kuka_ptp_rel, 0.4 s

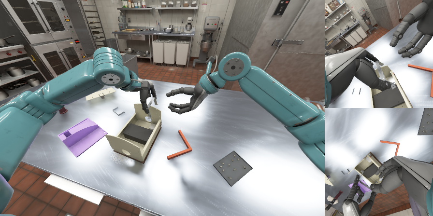R joints 89 17 -61 90 92 -80 161, 519 81 278, 1 96 -27, -3 -27 -96, 32, tips 15 22 124, 22 69 125, 4 69 125. L joints 85 49 -56 125 60 -90 68, 513 166 248, 2 -19 -98, -100 2 -3, 51, tips 16 -5 124, 15 -97 126, 6 -45 62. Torso joints 229. Base. Head 16 41. Camera 183 23 531, 73 20 -65, 27 -96 0

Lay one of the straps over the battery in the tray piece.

R: PTP_REL {A1 4.00, A2 5.31, A3 -1.80, A4 -3.15, A5 1.17, A6 -8.51, A7 -22.06}
R: GRIP(30.2)
L: PTP_REL {A1 -7.00, A2 5.95, A3 -3.63, A4 5.83, A5 -6.36, A6 3.20, A7 -3.48}
L: GRIP(36.6)
SET_torso({t1 1.3})
